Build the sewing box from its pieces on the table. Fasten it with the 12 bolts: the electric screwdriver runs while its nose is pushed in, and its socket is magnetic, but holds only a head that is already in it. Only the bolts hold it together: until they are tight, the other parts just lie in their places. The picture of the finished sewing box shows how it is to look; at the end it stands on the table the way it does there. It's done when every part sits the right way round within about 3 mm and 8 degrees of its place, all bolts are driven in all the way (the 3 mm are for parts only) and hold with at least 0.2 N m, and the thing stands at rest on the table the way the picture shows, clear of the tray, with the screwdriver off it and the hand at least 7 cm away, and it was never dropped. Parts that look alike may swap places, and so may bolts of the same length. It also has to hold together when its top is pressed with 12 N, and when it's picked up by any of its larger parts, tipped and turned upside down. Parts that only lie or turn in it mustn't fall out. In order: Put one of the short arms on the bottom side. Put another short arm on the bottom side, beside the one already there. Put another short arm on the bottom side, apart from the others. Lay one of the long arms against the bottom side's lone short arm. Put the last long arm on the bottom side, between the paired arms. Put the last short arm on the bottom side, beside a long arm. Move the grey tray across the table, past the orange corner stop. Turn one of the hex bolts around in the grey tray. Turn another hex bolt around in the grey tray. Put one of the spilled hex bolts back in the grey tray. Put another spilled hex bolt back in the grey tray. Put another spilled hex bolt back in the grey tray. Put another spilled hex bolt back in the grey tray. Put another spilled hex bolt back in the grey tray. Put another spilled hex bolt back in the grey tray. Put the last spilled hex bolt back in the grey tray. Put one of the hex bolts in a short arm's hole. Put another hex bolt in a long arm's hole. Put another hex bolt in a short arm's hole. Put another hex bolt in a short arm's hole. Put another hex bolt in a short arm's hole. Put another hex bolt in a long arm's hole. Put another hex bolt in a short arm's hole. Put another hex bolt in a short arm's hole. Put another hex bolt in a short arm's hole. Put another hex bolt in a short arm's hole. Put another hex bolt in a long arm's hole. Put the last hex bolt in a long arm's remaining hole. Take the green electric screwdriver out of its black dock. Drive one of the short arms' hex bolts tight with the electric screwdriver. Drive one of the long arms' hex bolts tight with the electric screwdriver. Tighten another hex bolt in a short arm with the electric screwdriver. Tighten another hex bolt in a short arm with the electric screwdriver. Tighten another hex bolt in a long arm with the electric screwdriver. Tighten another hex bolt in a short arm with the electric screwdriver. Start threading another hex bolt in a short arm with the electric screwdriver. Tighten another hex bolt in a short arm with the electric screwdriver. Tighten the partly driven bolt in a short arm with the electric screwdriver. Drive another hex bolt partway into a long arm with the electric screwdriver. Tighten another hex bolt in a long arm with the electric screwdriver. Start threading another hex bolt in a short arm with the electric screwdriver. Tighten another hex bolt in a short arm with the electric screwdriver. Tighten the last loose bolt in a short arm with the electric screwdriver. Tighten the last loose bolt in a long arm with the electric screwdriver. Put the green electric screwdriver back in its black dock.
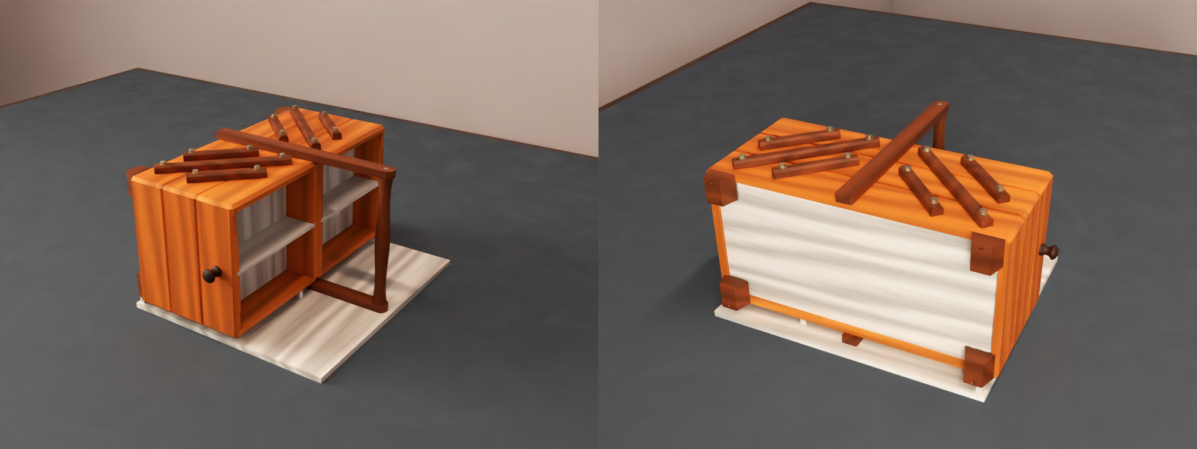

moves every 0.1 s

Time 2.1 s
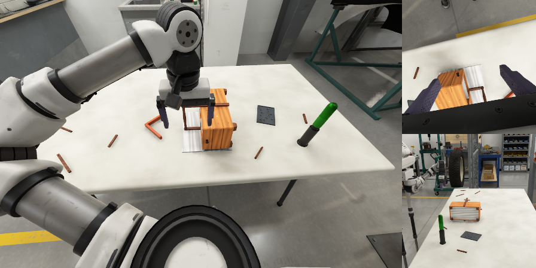C549 R492578329500600500400500492110e421548282 E496549

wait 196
R500499500500500500460
R499496501500500500460e501492495
R495492503500499500460e502484488
R490490505500496500500e501483485
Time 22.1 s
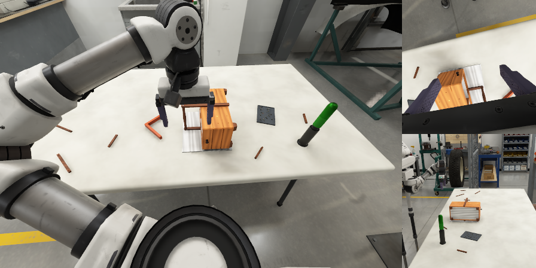C549 R492577330500600500400500491110e421545280 E496549

R483490508500492500500
R476493510500487500460
R473497510500484500460
R475499509500482500460
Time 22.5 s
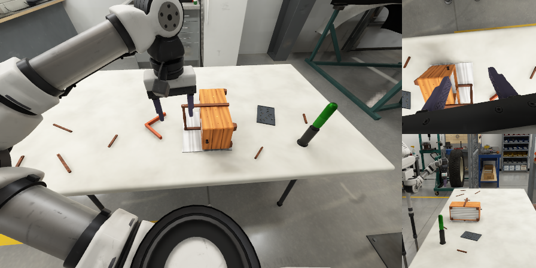C549 R483574334500600500403500475070e420543275 E496549

R477501509500481500460
R478502510500480500460e499494487
R478503509500480501500
R479504509500481501500
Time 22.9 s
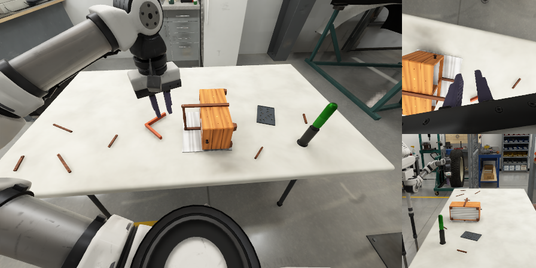C549 R475574337501600499412500452023e420541270 E496549

R480505509501481500500
R479506508501481500500
R478507508500481500500
R478506509500481500500e498505497
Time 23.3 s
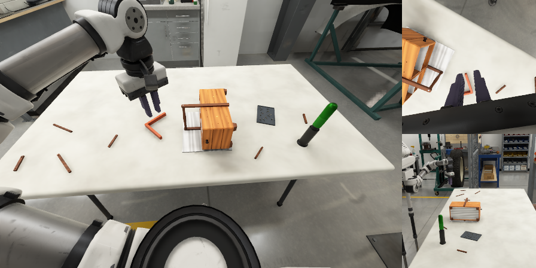C549 R465577341500600500431500428019e419541266 E496549

R479507509500480500500
R479508508500480500500
R479509508500481501500
R480509509500481501500
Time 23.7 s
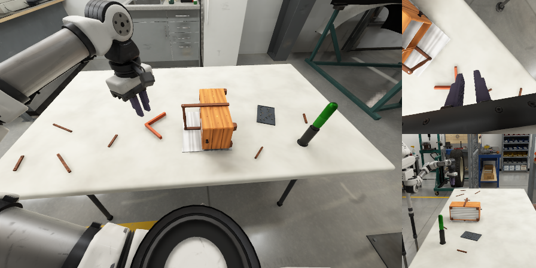C549 R456580344500600499454500411019e418542265 E496549

R481510509500481500500
R481511509501481500500
R481512509501481500500
R481512509500480500500
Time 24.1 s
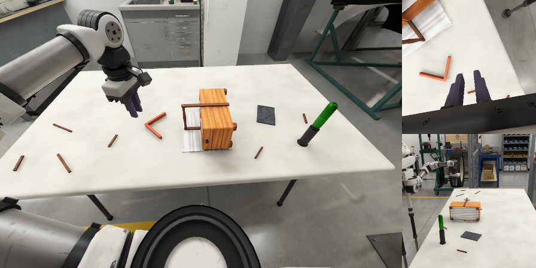C549 R448584348500600500480500402019e418542264 E496549

R481512508500480500500
R481513507500481500500
R482514507500481500500
R482515508500481500500
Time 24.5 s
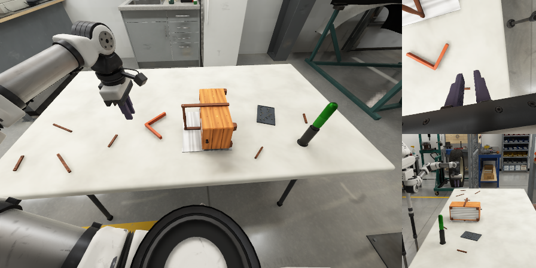C549 R440590351501600499508499400019e418543265 E496549

R483515508500481501500
R483515507500481501500
R484514507501481500500
R483515507501481500500
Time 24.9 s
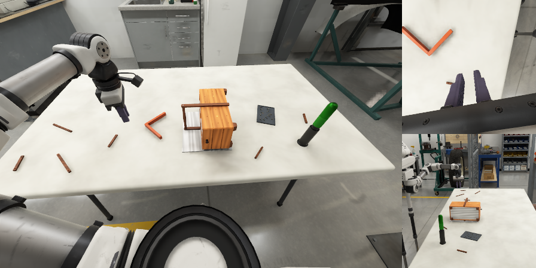C549 R433596354501600500535499406019e418544266 E496549

R484516507500481500500
R486518506500481500500
R487519505500480500500
R487519505500480500500
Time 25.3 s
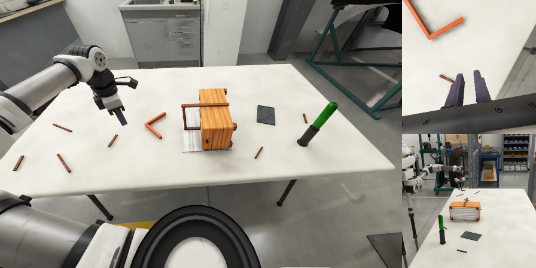C549 R427603357501600500560499420019e417546267 E496549

R487518505500481501500
R488520505500481501500
R489521504500481500500
R490522504501481500500
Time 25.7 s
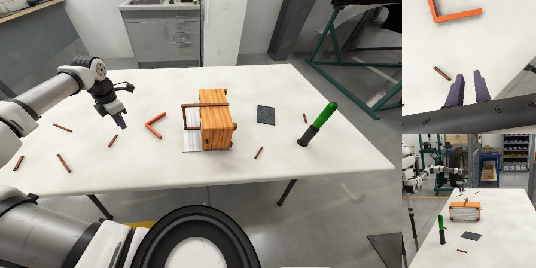C549 R422611359500600499579499439019e416549269 E496549

R491522504501481500500
R492522504500481500500
R493523503500481500500
R493524503500481500500
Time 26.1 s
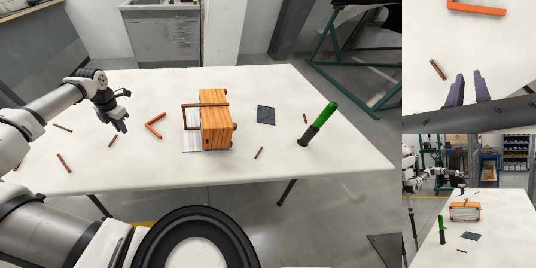C549 R419620360501600500592499460019e416553270 E496549

R494526502500482500500
R495528502500485500500
R497526501500490501500
R498522501500494501500
